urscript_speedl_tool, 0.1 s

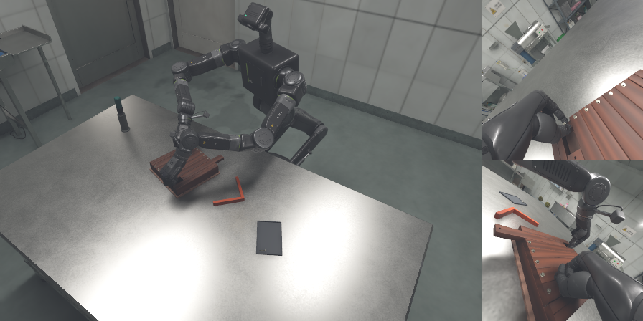R -253 1022 1148, -1 93 -36, -7 -36 -93, 0, tips 34 68 98, 21 43 63, 5 40 64, -10 38 59, -22 37 55. L -288 1007 944, 0 100 0, 75 0 66, 0, tips 16 -37 125, 16 -53 125, 7 -45 70, -10 -42 61, -22 -41 56. Base. Camera 1059, 0 68 73, 100 -1 0

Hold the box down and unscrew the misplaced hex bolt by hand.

speedl(in_tool([0.000, 0.000, 0.000, 0.00, 0.00, 0.00]), a=5) # right
rq_move(255) # right
set_thumb([0.000, 0.000, 0.000]) # right
set_index([0.000, 0.000, 0.000]) # right
set_middle([0.000, 0.000, 0.000]) # right
set_ring([0.000, 0.000, 0.000]) # right
set_little([0.000, 0.000, 0.000]) # right
speedl(in_tool([0.000, 0.000, 0.000, 0.00, 0.00, 0.00]), a=5) # left
rq_move(255) # left
set_thumb([-0.022, 0.106, 0.017]) # left
set_index([-0.012, -0.107, 0.031]) # left
set_middle([0.000, 0.000, 0.000]) # left
set_ring([0.000, 0.000, 0.000]) # left
set_little([0.000, 0.000, 0.000]) # left
set_base([0.000, 0.000, 0.00])
